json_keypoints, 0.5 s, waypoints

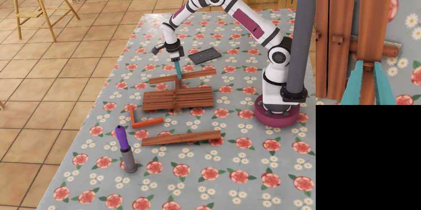R 418 -162 71, -8 -2 -100, 26 -97 0, 17. Camera 111 1071 959, 26 -73 -64, -97 -22 -14
{"arm": {"points": [427.4, -159.1, 190.4, 413.2, -144.1, 70.8, 422.7, -179.4, 70.8]}}

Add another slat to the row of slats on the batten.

{"arm": {"points": [448.2, -136.7, 162.7, 438.2, -128.4, 43.0, 441.8, -148.1, 43.0]}}
